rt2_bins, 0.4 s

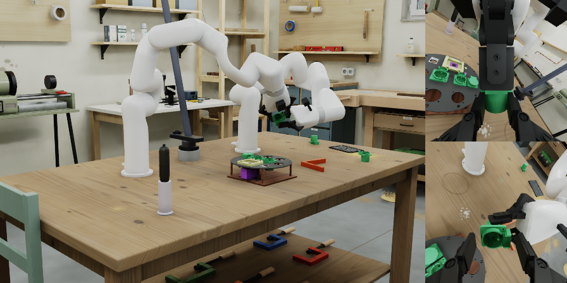R 413 117 237, -35 62 -70, 57 73 36, 66. L 400 158 202, -43 -90 -12, -74 28 61, 34. Camera 1681 -1496 498, -70 69 -18, 70 72 0

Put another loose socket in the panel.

0 128 128 128 129 127 128 181 128 128 128 128 128 128 183
